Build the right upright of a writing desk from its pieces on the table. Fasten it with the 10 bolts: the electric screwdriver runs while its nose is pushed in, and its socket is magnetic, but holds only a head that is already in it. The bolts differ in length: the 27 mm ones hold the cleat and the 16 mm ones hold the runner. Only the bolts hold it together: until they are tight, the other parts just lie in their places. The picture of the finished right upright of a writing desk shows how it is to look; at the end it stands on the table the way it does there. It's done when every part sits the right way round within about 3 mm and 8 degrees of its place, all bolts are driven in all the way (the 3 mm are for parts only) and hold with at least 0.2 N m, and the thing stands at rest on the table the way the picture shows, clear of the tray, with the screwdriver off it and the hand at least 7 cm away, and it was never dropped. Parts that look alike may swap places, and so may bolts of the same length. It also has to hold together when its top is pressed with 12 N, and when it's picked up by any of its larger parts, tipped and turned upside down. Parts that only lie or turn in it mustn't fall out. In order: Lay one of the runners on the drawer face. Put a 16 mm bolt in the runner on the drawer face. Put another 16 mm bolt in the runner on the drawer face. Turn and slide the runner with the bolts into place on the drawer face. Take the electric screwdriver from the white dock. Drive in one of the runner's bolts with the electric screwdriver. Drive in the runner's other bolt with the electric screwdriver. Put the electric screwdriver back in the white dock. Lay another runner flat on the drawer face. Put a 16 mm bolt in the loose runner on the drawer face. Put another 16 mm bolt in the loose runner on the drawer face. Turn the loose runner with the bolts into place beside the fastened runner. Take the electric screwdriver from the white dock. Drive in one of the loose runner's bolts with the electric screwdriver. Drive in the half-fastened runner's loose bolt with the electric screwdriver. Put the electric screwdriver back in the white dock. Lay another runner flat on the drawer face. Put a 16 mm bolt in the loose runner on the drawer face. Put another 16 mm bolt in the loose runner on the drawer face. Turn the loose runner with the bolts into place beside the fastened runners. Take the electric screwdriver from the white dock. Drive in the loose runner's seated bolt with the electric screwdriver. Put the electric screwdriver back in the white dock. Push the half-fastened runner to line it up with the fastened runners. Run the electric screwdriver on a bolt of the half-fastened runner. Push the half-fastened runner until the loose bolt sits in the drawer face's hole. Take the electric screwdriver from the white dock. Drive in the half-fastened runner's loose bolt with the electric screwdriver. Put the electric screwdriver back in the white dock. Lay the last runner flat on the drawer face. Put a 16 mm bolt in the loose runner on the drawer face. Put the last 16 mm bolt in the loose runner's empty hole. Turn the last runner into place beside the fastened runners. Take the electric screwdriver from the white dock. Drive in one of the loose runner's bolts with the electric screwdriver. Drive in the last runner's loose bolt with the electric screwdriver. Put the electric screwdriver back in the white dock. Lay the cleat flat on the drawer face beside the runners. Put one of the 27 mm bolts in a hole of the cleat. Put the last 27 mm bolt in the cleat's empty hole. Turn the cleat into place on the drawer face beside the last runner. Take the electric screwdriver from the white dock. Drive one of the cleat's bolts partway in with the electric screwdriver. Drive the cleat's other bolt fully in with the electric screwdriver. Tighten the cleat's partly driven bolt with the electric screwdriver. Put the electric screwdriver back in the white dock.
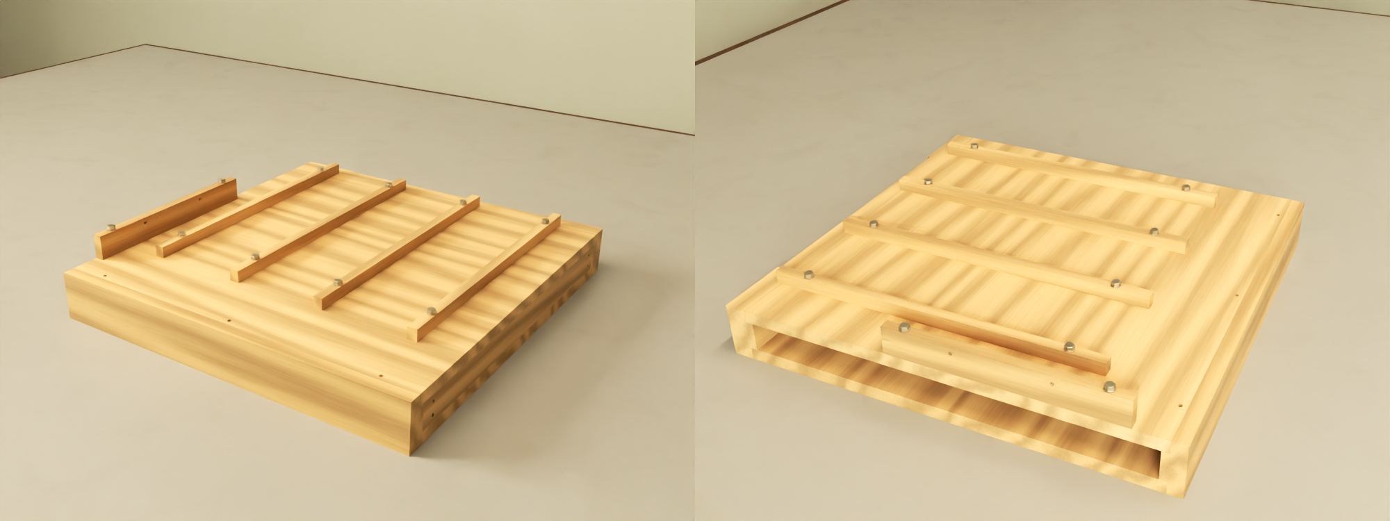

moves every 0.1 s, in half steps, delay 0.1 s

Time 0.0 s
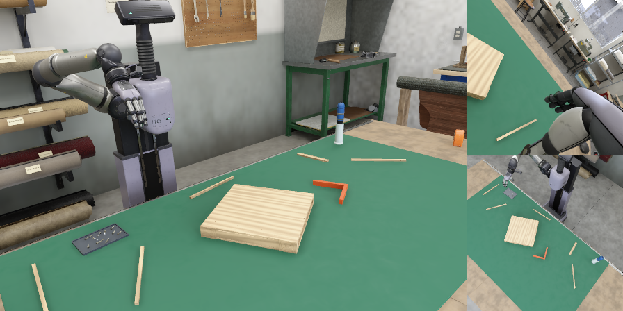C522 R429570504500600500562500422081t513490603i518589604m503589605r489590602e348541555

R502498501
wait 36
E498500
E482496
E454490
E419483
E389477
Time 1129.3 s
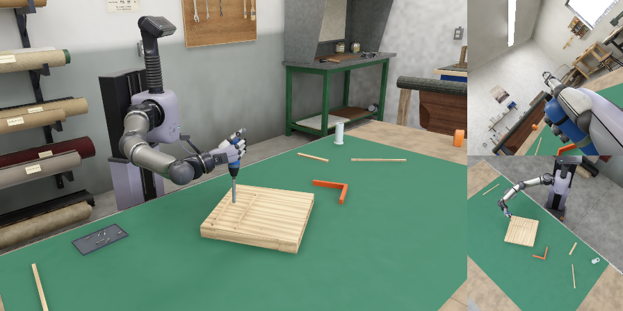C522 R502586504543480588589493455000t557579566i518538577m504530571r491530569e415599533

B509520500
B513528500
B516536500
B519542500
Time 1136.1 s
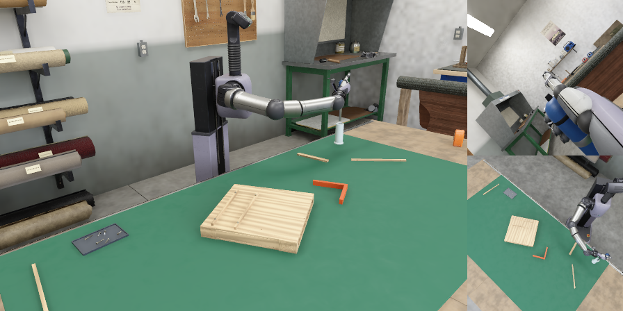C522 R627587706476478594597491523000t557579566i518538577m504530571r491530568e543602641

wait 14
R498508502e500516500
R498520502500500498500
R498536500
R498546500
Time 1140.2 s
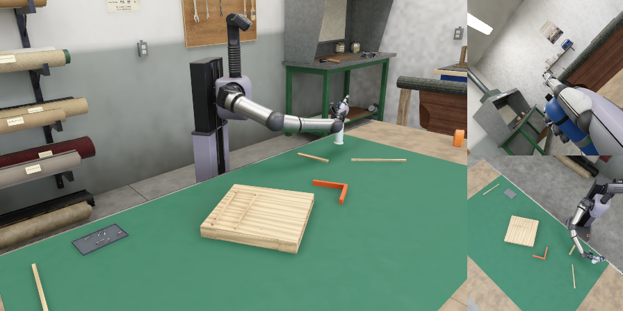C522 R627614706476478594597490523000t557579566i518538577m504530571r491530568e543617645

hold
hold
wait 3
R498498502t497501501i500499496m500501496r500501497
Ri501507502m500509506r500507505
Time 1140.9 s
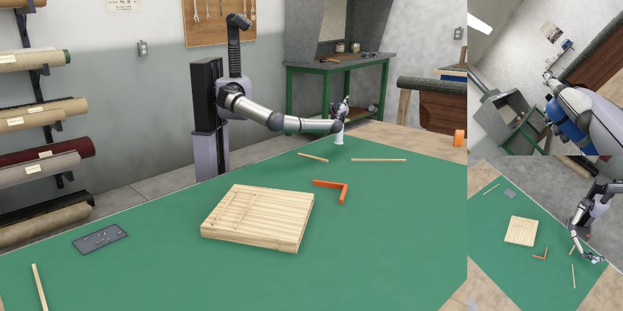C522 R627614706476478594597490523000t557579566i518538577m504530571r491530568e543617645

Ri501519508m500527519r499520516
Ri502526509m500535520r498532518
Ri501523507m500533512r498528513
Ri500516504m500519505r499516506
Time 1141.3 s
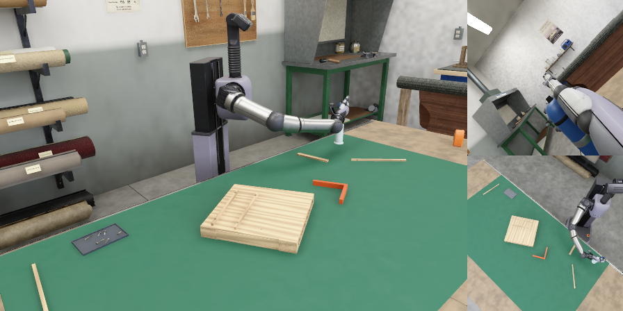C522 R627614706475478594597490523000t555580567i519559586m504558591r490553586e543617645

Ri500506501r500508501
hold
hold
Ri500499500
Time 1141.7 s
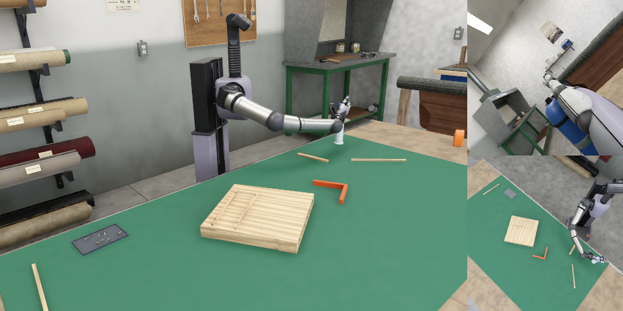C522 R627614706475478594597490523000t555580567i519568588m504571593r489566589e543617645

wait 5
R500498502
R510500495
R521498486
R528478477
R531450474
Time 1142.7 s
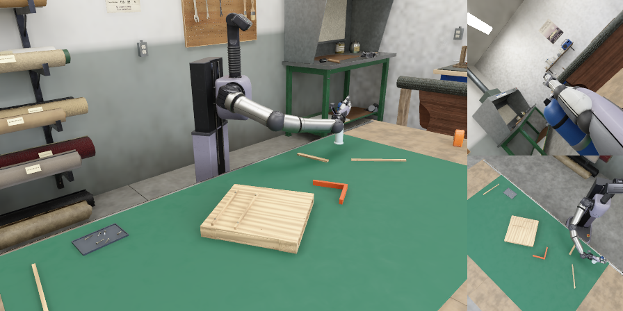C522 R628614705475478594597490523000t555580567i519567588m504571593r489566589e544617646

R526416481
R517392490
R508376497
R504368498
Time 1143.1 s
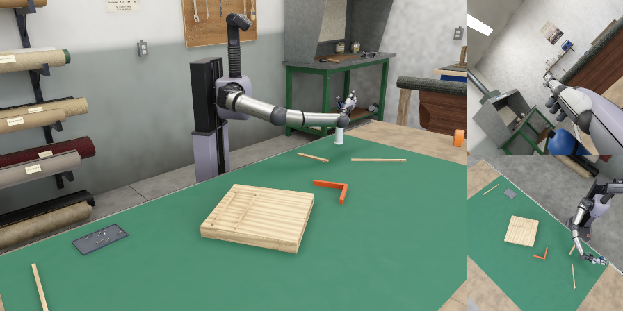C522 R632604701475478594597490523000t555580567i519567588m504571593r489566589e547611648

R500374498502502500500
R498388498
R498420500
R498454500500500500500
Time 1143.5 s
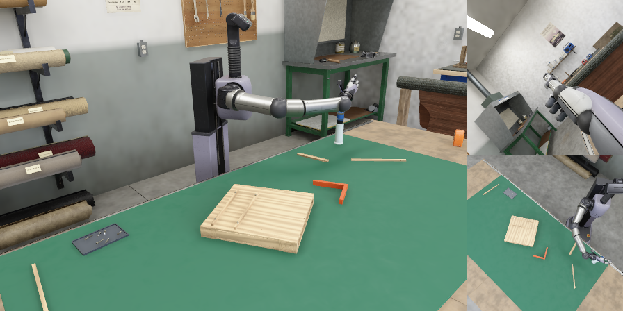C522 R633585701476478594597490522000t555580567i519567588m504571593r489566589e547601646

R498480502
hold
hold
hold
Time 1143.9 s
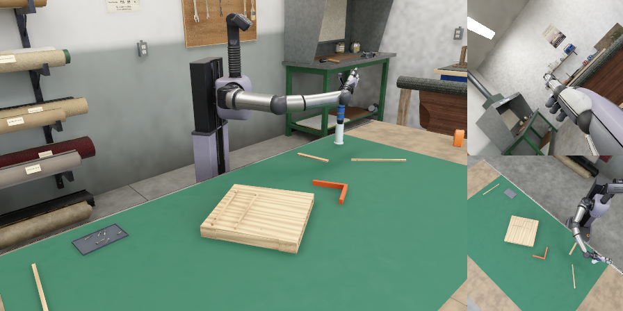C522 R633579700476478594597490522000t555580567i519567588m504571593r489566589e547598645

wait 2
R489496505494498497500
R473492509481492494500e491488487
R453488513465488490500
R433488511448482487500e472458469
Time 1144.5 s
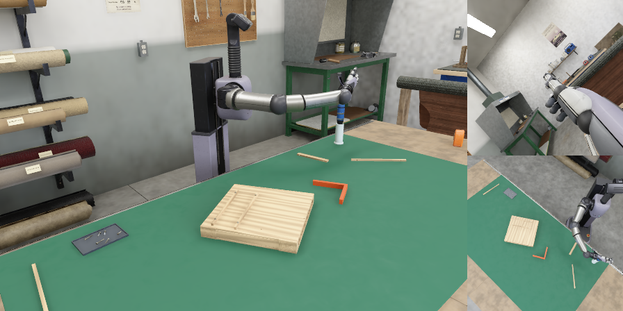C522 R632579701474481595596489524000t555580567i519567588m504571593r489566589e547597645

R414492507432480485500
R401502495418480485500e449432453
R393512477404484484500e434424449
R391524456394492483500e422422448
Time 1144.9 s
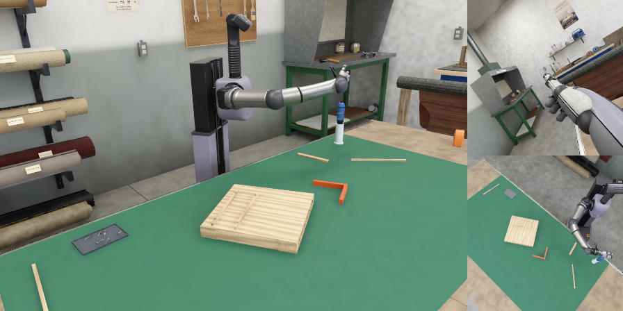C522 R619579702465513593593492536000t555580567i519567588m504571593r489566589e541589639

R394528431387500482500e410422449
R401528406385512482500e400428452
R409522387387522480500e397436459
R420510376393530479500e396448465
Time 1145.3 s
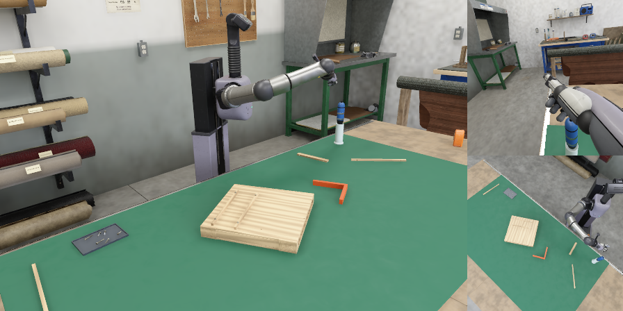C522 R603585692467565568592507539000t554580567i519567588m504571593r489566589e528577630

R430498375401534477500
R441486380413536475500e409470478
R450478395427536474500
R460476414443532476500
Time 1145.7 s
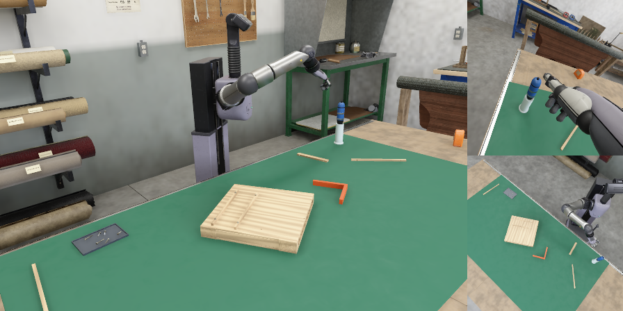C522 R591588671485595528598511517000t554580567i519567588m504571593r489566589e512570625

R469478435458524480500
R480484460472516487500
R490490479
hold
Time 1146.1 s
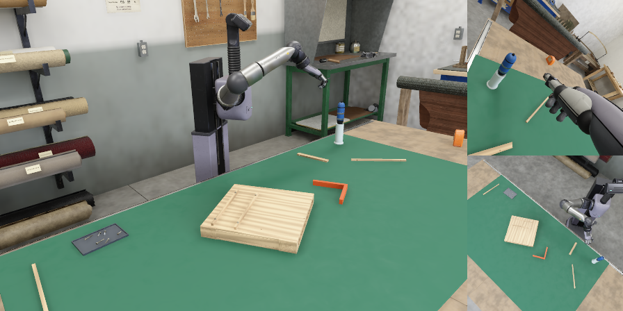C522 R586585658499600503600501500000t554580567i519567588m504571593r489566589e502568623

hold
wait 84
Rt501499501i500500501
Rt508487508i499504507m500494498r500498500
Rt508462524i497512514m500480491r500488495
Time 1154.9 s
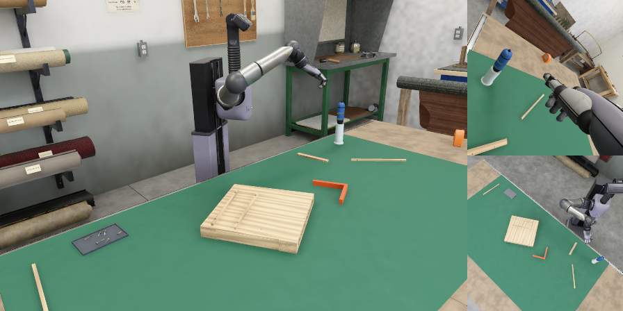C522 R586584657500600500600500498000t555580567i519567589m504571593r489566589e502568623

Rt489437535i495518514m500472481r501475484
Rt455423528i495514508m501473477r502473475
Rt455443515i496506502m501486481r502481474
Rt465466501i498503499
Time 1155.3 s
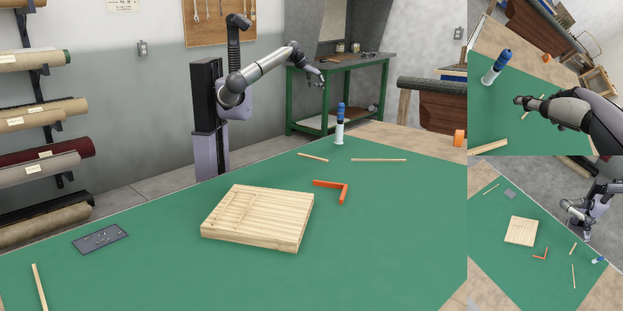C522 R586584657500600500600500498029t549523602i515586604m504543576r490543574e502568623

Rm500498494r501497492
Ri500502500m500498496r500499496
Rt497504501i500497501r500499498
Rt498510499i499488497
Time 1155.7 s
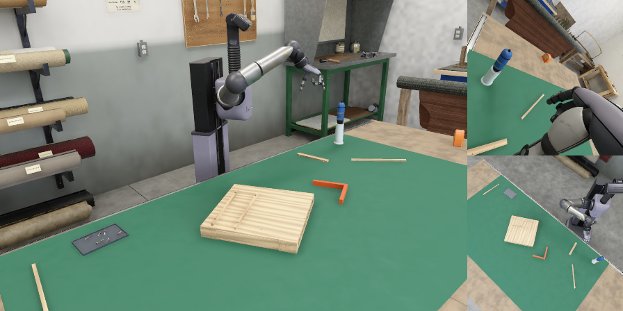C522 R586584657500600500600500498060t515490603i513589603m505537564r492534557e502568623

Rt499514494i500483490
Rt499513488i500486487
Rt500511488i501490490
Rt501511492i501490496
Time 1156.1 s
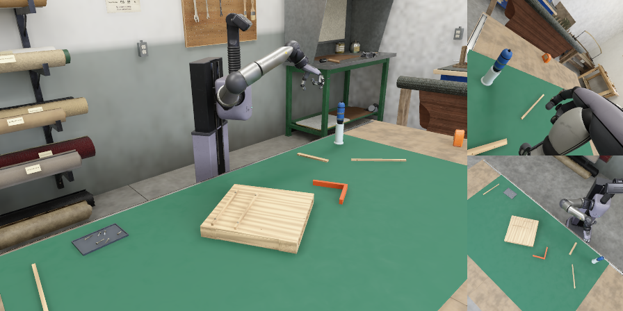C522 R586584657500600500600500498037t513504599i513571596m505536563r491534556e502568623

Rt501511496i501490499
Rt501509498i501489500
Rt501509499i501495500
Rt500505500i500499500
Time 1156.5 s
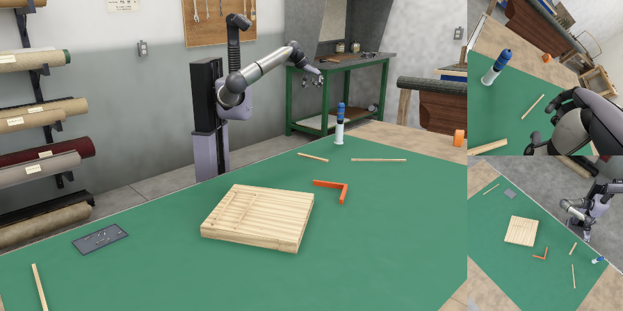C522 R586584657500600500600500498018t514517591i514559592m505536563r491534556e502568623

Rt500503499i501494497m500500498r500500499
Rt501510496i503485493m500500497r500500497
Rt502518491i504479488
Rt502516493i503486493m500500497
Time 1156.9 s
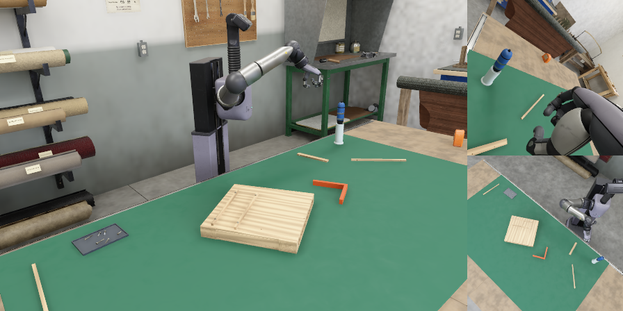C522 R586584657500600500600500498007t514524589i516552589m505536561r491534555e502568623

Rt499494503i497511506m500500502r500500502
Rt499491504m500500502
Rt499491504i498512506
Rm500500501
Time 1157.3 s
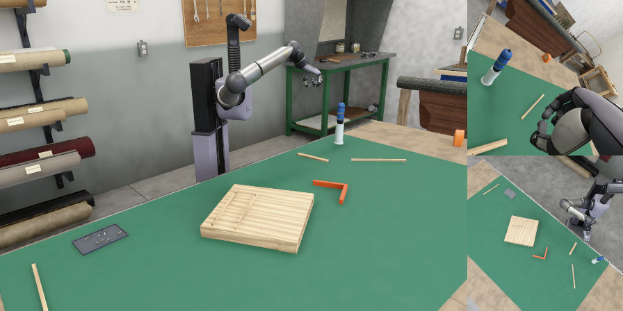C522 R586584657500600500600500498003t514528588i515550590m505536561r491534555e502568623

Rm500500501
hold
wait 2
E491500
E467502
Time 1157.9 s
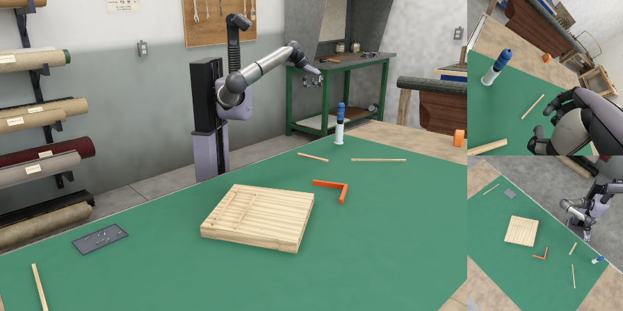C522 R586584657500600500600500498010t514523590i515555592m505536562r491534555e502568623

E434505
E403507
E385508
E386508
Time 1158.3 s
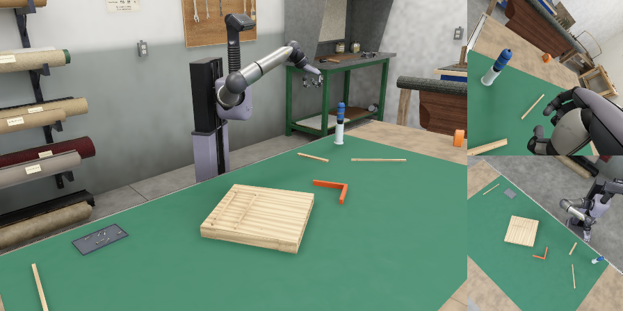C522 R586584657500600500600500498010t514523590i515555592m505536562r491534555e502568623

E405507
E439505
hold
hold
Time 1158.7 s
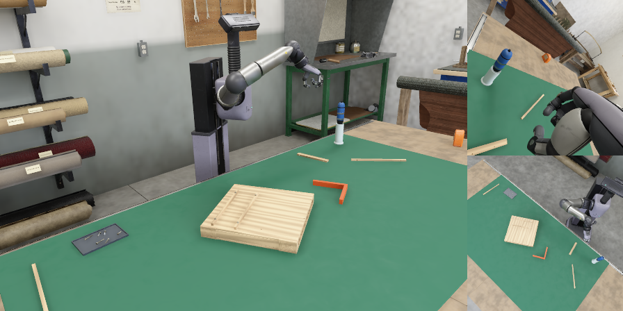C522 R586584657500600500600500498010t514523590i515555592m505536562r491534555e502568623

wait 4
R500498503
hold
R504508496500510500500
R511528483500526500500
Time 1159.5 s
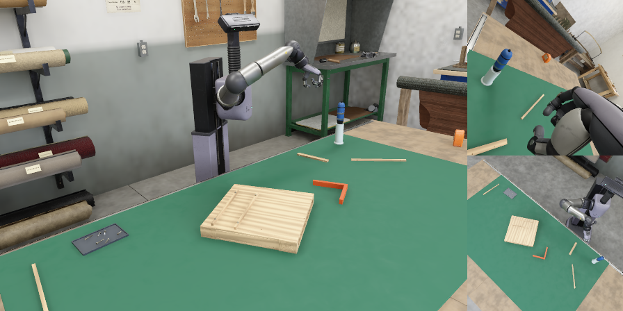C522 R586584657500600500600500498010t514523590i515555592m505536562r491534555e502568623

R519548469500544500500
R527564457500556500500e511512497
R532574450500566500500
R530582446499570499500
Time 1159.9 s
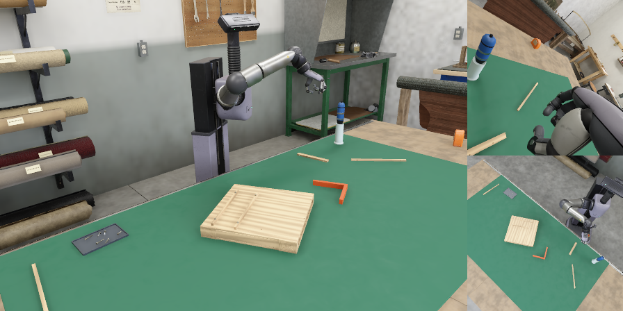C522 R589592652499600501597501475010t514523590i515555592m505536562r491534555e502568623

R530584443499572499500
R531586441499572499500
R534584441499572499500e547512506
R536584443499572499500
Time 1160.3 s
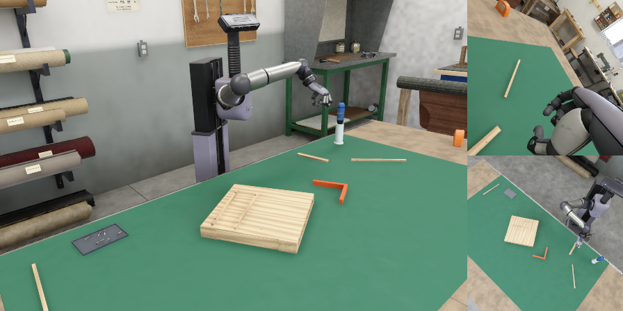C522 R594605643500600501580501440010t514523590i515555592m505536562r491534555e506570623

R536584443499572499500
R536586443497572500500
R534584444497572500500
R531584444499572499500e568528524
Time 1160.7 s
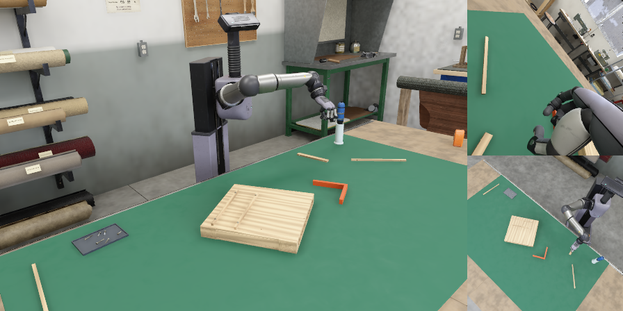C522 R600619633500600501551501414010t514523590i515555592m505536562r491534555e515572625

R530584443499572499500
R530586443500572500500
R531582444500568500500
R529576450499564499500
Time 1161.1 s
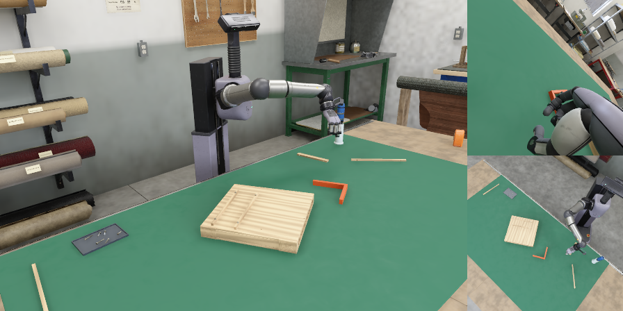C522 R605633624500600501514501401010t514523590i515555592m505536562r491534555e526576630

R522558460497552500500
R512536476
hold
R500504497499506499500
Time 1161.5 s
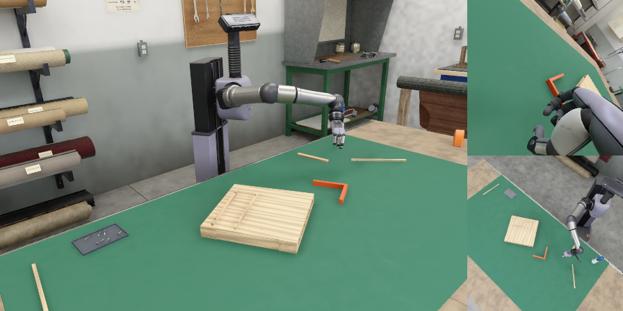C522 R609642617499600501488501401010t514523590i515555592m505536562r491534555e536582635

hold
hold
hold
B501501500
B508507500
